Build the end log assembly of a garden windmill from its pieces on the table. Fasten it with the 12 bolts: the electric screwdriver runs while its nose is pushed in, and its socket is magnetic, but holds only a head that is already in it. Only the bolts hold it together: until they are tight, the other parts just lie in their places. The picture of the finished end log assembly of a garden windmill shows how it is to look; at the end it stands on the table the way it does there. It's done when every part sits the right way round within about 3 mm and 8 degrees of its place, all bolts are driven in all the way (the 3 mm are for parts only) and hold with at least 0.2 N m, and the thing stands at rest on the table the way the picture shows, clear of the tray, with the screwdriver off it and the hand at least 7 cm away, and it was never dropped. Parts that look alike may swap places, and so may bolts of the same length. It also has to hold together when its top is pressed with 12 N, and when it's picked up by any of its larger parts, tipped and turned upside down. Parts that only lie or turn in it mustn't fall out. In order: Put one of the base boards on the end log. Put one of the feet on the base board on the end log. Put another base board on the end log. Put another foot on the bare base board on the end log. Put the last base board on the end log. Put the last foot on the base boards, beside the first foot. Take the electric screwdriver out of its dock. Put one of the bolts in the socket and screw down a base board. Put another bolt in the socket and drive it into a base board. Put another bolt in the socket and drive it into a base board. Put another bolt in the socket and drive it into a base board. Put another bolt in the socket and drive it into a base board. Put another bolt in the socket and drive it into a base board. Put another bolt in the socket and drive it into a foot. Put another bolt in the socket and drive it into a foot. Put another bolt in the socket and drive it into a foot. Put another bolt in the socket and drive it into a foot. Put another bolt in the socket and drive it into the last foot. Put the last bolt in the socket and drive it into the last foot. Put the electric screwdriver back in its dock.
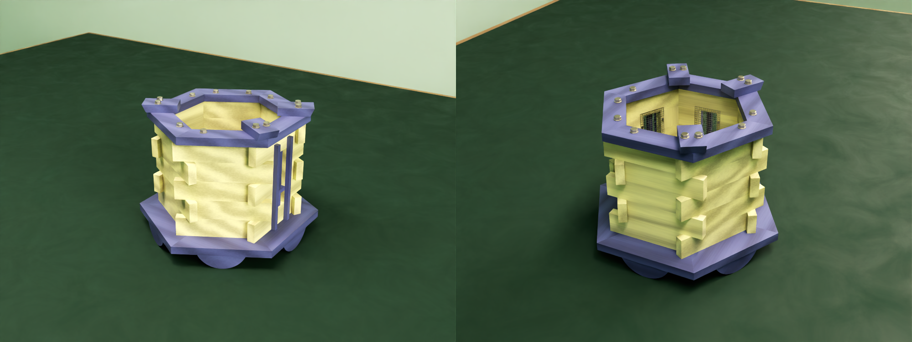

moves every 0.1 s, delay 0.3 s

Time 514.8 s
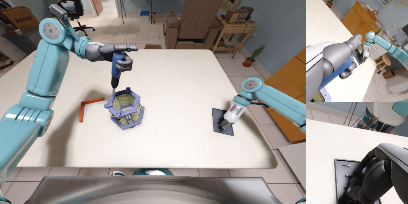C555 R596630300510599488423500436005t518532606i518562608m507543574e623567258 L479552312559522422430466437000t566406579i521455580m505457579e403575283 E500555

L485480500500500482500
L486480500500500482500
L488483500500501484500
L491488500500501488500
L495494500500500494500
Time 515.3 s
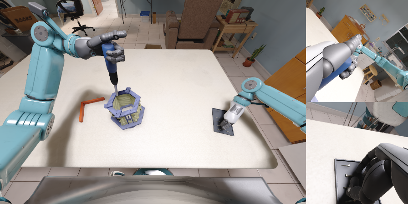C555 R596630300510599488423500436005t518532606i518562608m507543574e623567258 L473541312563505423424486437000t566406579i521455580m505457579e404580279 E500555

hold
hold
hold
hold
hold
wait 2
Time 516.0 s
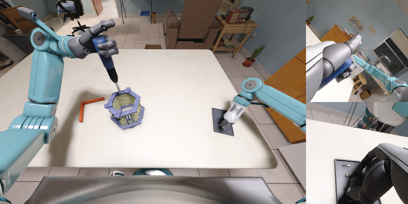C555 R596630300510599488423500436005t518532606i518562608m507543574e623567258 L471538312563497422422494437000t566406579i521455580m505458579e405582278 E500555

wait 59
R502500498
R503501497
R503501497
R503500497
R502500498
R501501499
R501503500
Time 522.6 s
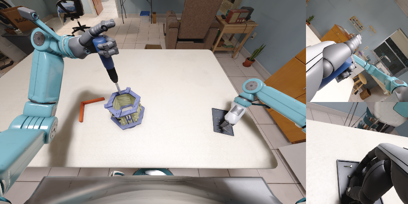C555 R597630299510599488423500436005t518532606i518562608m507543574e624567257 L471538312563497422422494437000t566406579i521455580m505458579e405582278 E500555

R501505500
R500505500
R499504500
R500503499
R500501499
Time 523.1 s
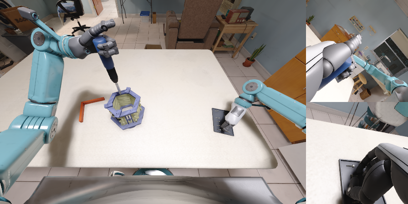C555 R598632299510599488423500436005t518532606i518562608m507543574e624567257 L471538312563497422422494437000t566406579i521455580m505458579e405582278 E500555

hold
hold
hold
hold
R500501500
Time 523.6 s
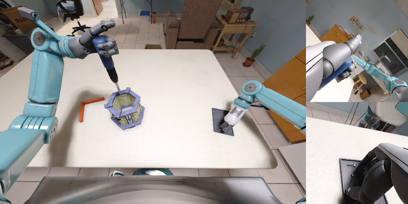C555 R597633298510599488423500436005t518532606i518562608m507543574e623568257 L471538312563497422422494437000t566406579i521455580m505458579e405582278 E500555

hold
R500502500
hold
Rt500499501
Rt500501501
Rt500502500i501498500
Rt500504499i501496499m500500497
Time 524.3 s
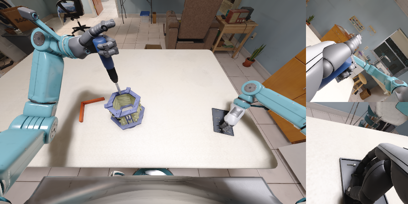C555 R597633299510599488423500436005t518533606i518562608m507543574e623568257 L471538312563497422422494437000t566406579i521455580m505458579e405582278 E500555

Rt500505498i501495498
Ri501495498m500500497
Rt500503499m500500497
Ri500498500m500500497
R500501500t499496502i499503502m500500499
Rt499498502i499501502m499500505
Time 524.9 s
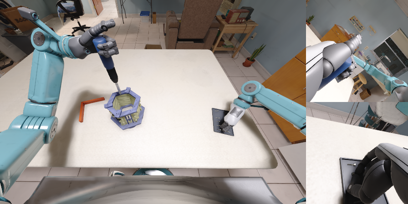C555 R597633298510599488423500436000t518538604i519557606m507543571e623568257 L471538312563497422422494437000t566406579i521455580m505458579e405582278 E500555

R500501500
Rt500502500i500498500m500501502
Rt500504498i501496498m500500497
hold
Rt500503499i500497499m500500497
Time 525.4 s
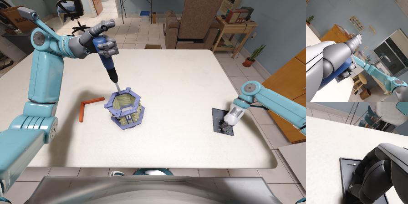C555 R597633299510599488423500436000t518537605i519557607m506543572e623568257 L471538312563497422422494437000t566406579i521455580m505458579e405582278 E500555

Rt500501500m500500497
Ri500499501m500500497
Rt500500501m500500497
Ri500500501
Rt500499501i500501501m500501499
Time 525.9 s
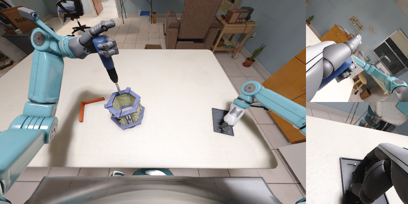C555 R597633299510599488423500436000t518540604i519554606m506543568e623568257 L471538312563497422422494437000t566406579i521455580m505458579e405582278 E500555

Rm500501501
Rm500500503
hold
Rm500500504
Rm500500503
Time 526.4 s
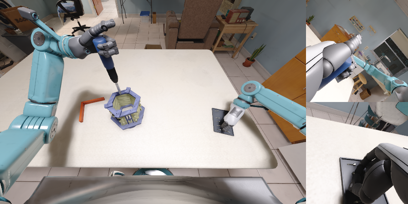C555 R597633299509599488423500436000t518539605i519554606m506544566e623568257 L471538312563497422422494437000t566406579i521455580m505458579e405582278 E500555

Rm500500503
hold
Rt499498501
Rm500500501
Rt500501500i500499500
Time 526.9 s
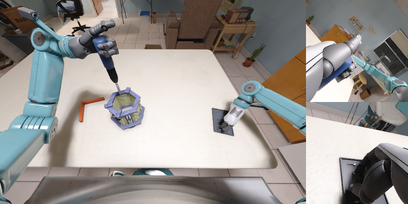C555 R597633299509599488423500436000t518539605i519554606m506543571e623568257 L471538312563497422422494437000t566406579i521455580m505458579e405582278 E500555

Rt500502500m500500497
Ri500498500
hold
Rm500500497
R501501500m500500497
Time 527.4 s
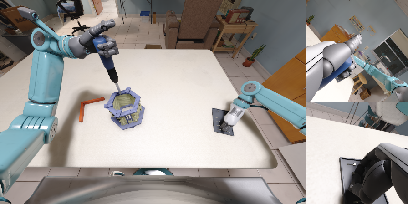C555 R597633299509599488423500436000t518540605i519554606m506544570e623568257 L471538312563497422422494437000t566406579i521455580m505458579e405582278 E500555

hold
Rt500502499m500501498
hold
Re496510496
hold
R500501499i500498499
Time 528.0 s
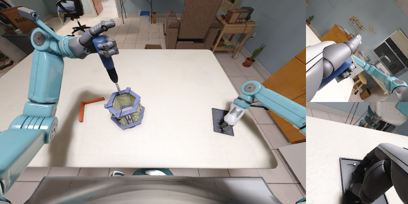C555 R597633299509599488423500436000t518540605i519553607m506544566e623568257 L471538312563497422422494437000t566406579i521455580m505458579e405582278 E500555

Rt500503499i500497499m500500499
Rm500500498
hold
hold
Rm500500499
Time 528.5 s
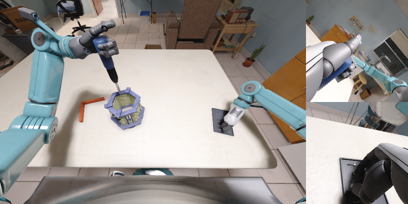C555 R597633299509599488423500436000t518540605i519553607m506545565e622571256 L471538312563497422422494437000t566406579i521455580m505458579e405582278 E500555

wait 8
R500500500 L504496499
R500497500 L510492499
R500493500 L518484497
R499489500499501499500t501503499 L526476496
R494484502497504498500i501497498 L533471494501500501500
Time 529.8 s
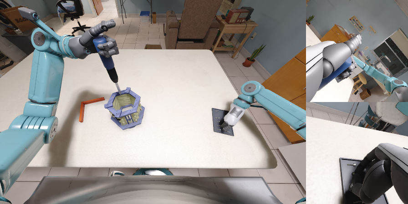C555 R597633298509599488423500436000t517540605i519553607m507545563e622570256 L472537312563497422422494437000t566406579i521455580m505458579e406582279 E500555

R489480504495508497500 L538469493
R482478506491514495500e496496513 L542471492501500500500
R476477508487518493500 L544475492501500500500
R473475509484521493500e491493522 L546482492
R470475509482523494500 L549488491501499501500
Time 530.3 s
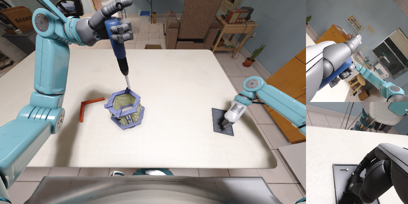C555 R594625299512598482418500443000t518540605i519553607m507545563e622569259 L488524309562498422422494438000t566406579i521455580m505458579e414576288 E500555

R469475509481524494500 L547494492
R469476508481524496500e490500515 L541497494e520493509
R469476508481524498500 L530499497501499500500e509491507
R469476508481524499500 L520500498
R469475509481524501500 L510500500
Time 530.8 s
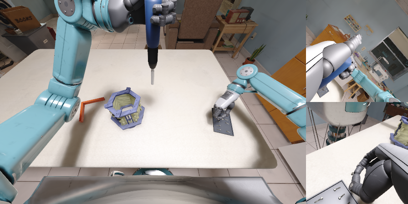C555 R579612303509585448402498480000t518540605i520553607m507545563e616567269 L513517305562499422422494438000t566406579i521455580m505458578e427571295 E500555

R470475508481524503500 L504500500
R470478507481524505500
R470482505481524506500
R468487506482524508500
R466493506483524510500
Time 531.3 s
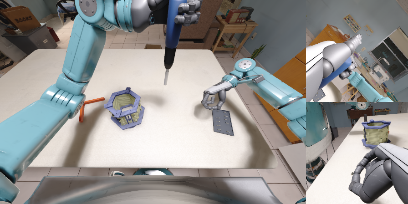C555 R561598306480562424403498524000t518540605i520553607m507545563e614568271 L520517304563499422422495437000t566406579i521455580m505458578e429569296 E500555

R464498506484524511500
R462503505485524512500
R461504505486524514500
R461504506488524515500
R461504505489524515500
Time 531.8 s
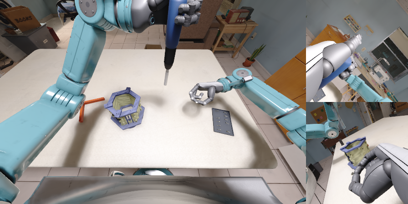C555 R542592310439531427423498563000t518540605i520553607m507545563e615576263 L520517304563499422422495437000t566406579i521455580m505458578e429569296 E500555

R461504504490525516500e483535471
R463503503492523516500
R468503503494520514500
R476502503496515510500e474527479
R483502502497510507500
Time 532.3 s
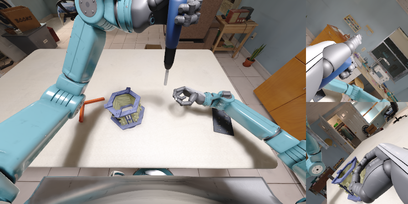C555 R522592313412499453453497588000t518540605i520553607m507545563e611588253 L520517304563499422422495437000t566406579i521455580m505458578e429569296 E500555

R491500501499505504500
R497500500
R500500500500501500500
hold
hold
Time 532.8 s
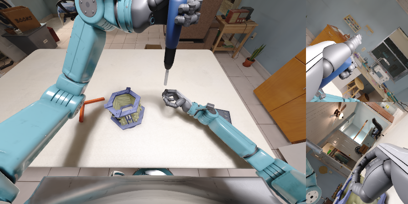C555 R510592316405481476476498597000t518540605i520553607m507545563e600600244 L520517304563499422422495437000t566406579i521455580m505458578e429569296 E500555

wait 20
L500500500
L500504499501502500500
L499510499500504500500e499504498
L498518498500506500500e495506497
L498524498500507500500e494507496
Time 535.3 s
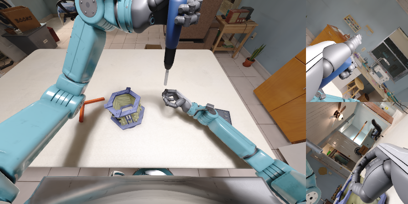C555 R510592316405481477476498597000t518540605i520553607m507545563e600600243 L520518304562500422422495438000t566406579i521455580m505458578e429569296 E500555

L498525498500506501500
R500500499 L499522498501505501500
L499516499
L500509500501502500500
L500504500
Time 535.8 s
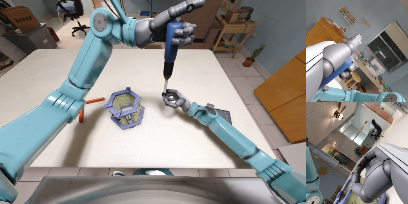C555 R511591318405481476476498597000t518540605i520553607m507545563e601600246 L520528304554499416416495446000t566406579i521455580m505458578e429573295 E500555

hold
hold
hold
hold
hold
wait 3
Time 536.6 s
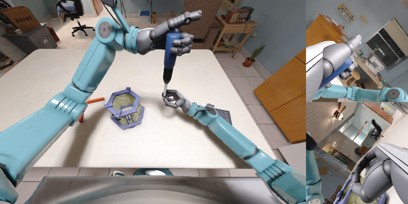C555 R510592316405481477476498597000t518540605i520553607m507545563e600600243 L519532302552499415415495448000t566406579i521455580m505458578e428575293 E500555

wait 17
R500499500
R501497500
R501496499
R501497499
hold
R500499500
hold
hold
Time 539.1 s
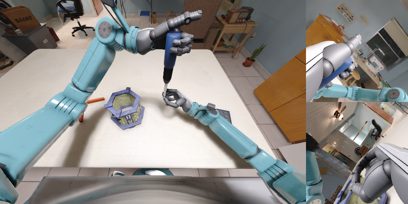C555 R510591315405481477476498597000t518540605i520553607m507545563e601599243 L519532302552499415415495448000t566406579i521455580m505458578e428575293 E500555

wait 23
R500498500
R500497500
R500496500
R500496500
R500496500
R500497500
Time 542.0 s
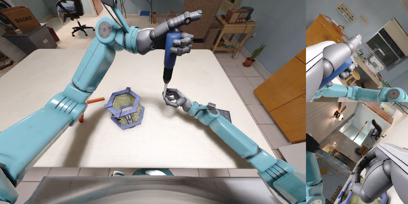C555 R510590316405481477477498597000t518540605i520553607m507545563e601599244 L519532302552499415415495448000t566406579i521455580m505458578e428575293 E500555

hold
R500499501
R500499500
hold
R501499499
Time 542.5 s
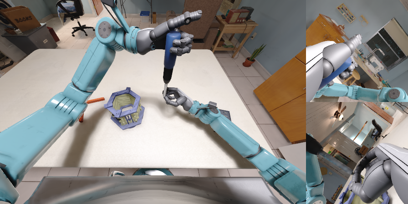C555 R510588316405481476476498597000t518540605i520553607m507545563e602599244 L519532302552499415415495448000t566406579i521455580m505458578e428575293 E500555

R501499499
R501499499
R501499500
R500499501
R499498501
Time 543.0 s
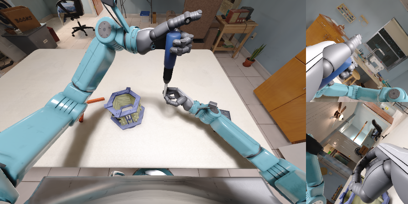C555 R511588315405481477476498597000t518540605i520553607m507545563e602598244 L519531302552499415415495448000t566406579i521455580m505458578e428575293 E500555

hold
hold
R500501499
R500503499
hold
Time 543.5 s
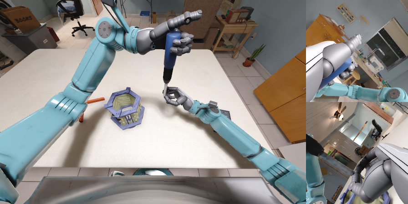C555 R511587318405481476476498597000t518540606i520553607m507545563e603598247 L520531304553499415415495447000t566406579i521455580m505458578e429575294 E500555

R500502500
hold
hold
hold
hold
hold
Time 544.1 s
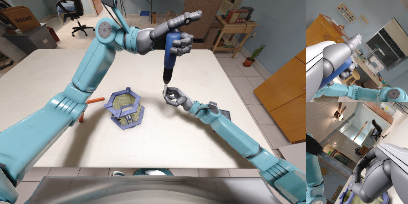C555 R510588316405481477476498597000t518540606i520553607m507545563e602599244 L519532302552499415415495448000t566406579i521455580m505458578e428575293 E500555

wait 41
Rt500504498
hold
hold
hold
hold
hold
hold
hold
Ri500497499
R500501500t500502499i500499499
Rt500499500i501500500
Ri500501500
Rt500498500i500502500
Rt500497500i499503500
Ri500503500m500500501
Ri500503500m500499505
Ri500501501m500500506
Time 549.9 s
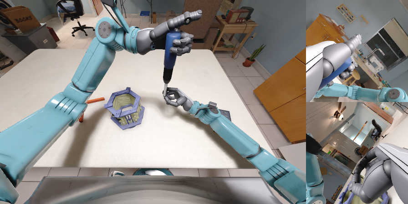C555 R511589316405481477476498597000t518539606i520554607m507545563e602599244 L519531302552499415415495448000t566406579i521455580m505458578e428575293 E500555

Rt500496501i499504501m500500506
Rm500500506
Ri499503500m500499505
hold
R500501500m500500502 L500499500
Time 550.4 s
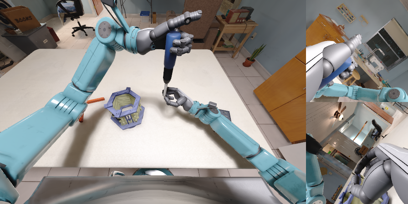C555 R510588316405481477476498597002t518535606i519559608m507544570e602599244 L519532302552499415415495448000t566406579i521455580m505458578e428575293 E500555

R501503500 L500497500
R504504500 L498495499
R508504500 L494493497500499500500
R514502499 L485493495500498500500
R520497498 L475494492501497501500
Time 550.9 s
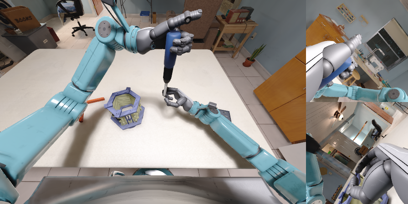C555 R512589317405481476476498597004t518533607i518561608m507543574e603599246 L519530304553499415415495447000t566406579i521455580m505458578e429574294 E500555

R528489494e511494486 L466498490501497501500
R535481491 L459503488501497500500
R540480489e519488479 L455508487500496500500
R544482488e516490476 L456514487500496500500
R547487486e510493474 L461517489501497500500m500499495
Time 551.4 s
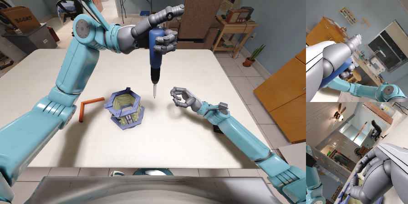C555 R522587314405481477477498597004t518533607i518561608m507544574e605597239 L507529299556499417417495444000t566406579i521455580m505458578e419576290 E500555

R549492486 L467517491501498500500
R551496485e503496476 L476516493501498500500
R552498485e497501478 L484514496
R553501485501499500500 L492510498
R553501487501499497500e505493488 L497506499
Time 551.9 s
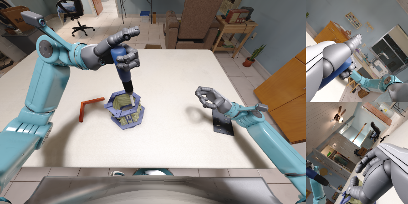C555 R549580306405481477477498597004t518533607i518561608m507544574e614591223 L486538293563499422422495438000t566406579i521455580m505458578e399583272 E500555

R551502488502499493500e505494493 L500503500
R547503489503500488500
R541507490504500483500
R534512491505500477500
R526520492506500473500
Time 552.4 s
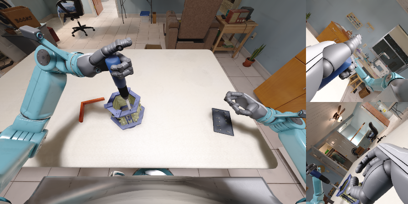C555 R575581299403492477477498597004t518533607i518561608m507544574e616587217 L483541293562499422422495438000t566406579i521455580m505458578e398585270 E500555

R519526493507500471500
R515530494507500470500
R513532496507500470500
R512533496507500470500
R510533495507500469500
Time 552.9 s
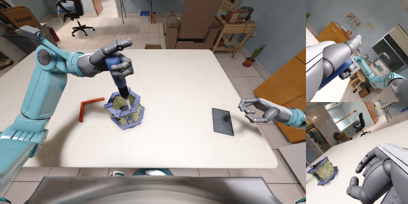C555 R590593298411541478476499597004t518533607i518561608m507544574e624578216 L484540294563499422422495437000t566406579i521455580m505458578e399585271 E500555

R509532495507500469500e500491483
R508532495507501470500
R508533495507501471500
R509533496507501472500
R508530497506500475500
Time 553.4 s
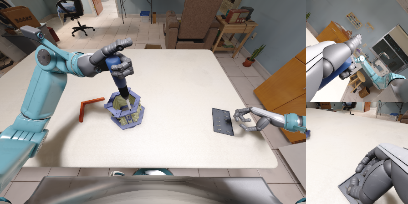C555 R596613293447584487477500597004t518533607i518561608m507544574e622574205 L484541293562499422422495438000t566406579i521455580m505458578e398585270 E500555

R505526498504500481500
R503521499503500488500
R502514500502500493500
R501507500
hold
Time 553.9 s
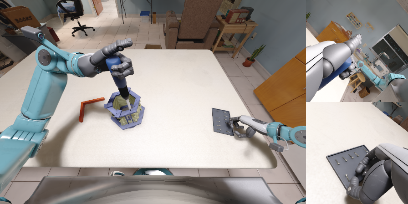C555 R601628292481598495477500597004t518533607i518561608m507544574e620574200 L484541293562499422422495438000t566406579i521455580m505458578e398585270 E500555

hold
hold
hold
hold
hold
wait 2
